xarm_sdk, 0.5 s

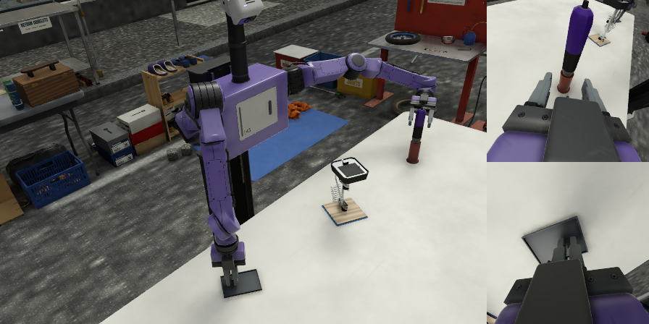R 433 -428 782, 8 -7 -99, -66 -75 0, 11. L 475 572 904, 36 -84 -41, -92 -40 0, 60. Base. Camera 1079 -856 1700, -65 52 -55, 67 74 -9
right.set_servo_cartesian([432.5, -428.0, 781.5, -179.9, -5.9, -41.7])
right.set_gripper_position(99)
left.set_servo_cartesian([474.6, 572.2, 903.8, 179.9, -65.8, -66.5])
left.set_gripper_position(546)
base.move(0.0, 0.0, 0.0)

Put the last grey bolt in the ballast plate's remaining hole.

right.set_servo_cartesian([433.4, -428.9, 773.8, -179.8, -5.9, -41.8])
left.set_servo_cartesian([474.6, 572.1, 903.8, 179.9, -65.8, -66.6])
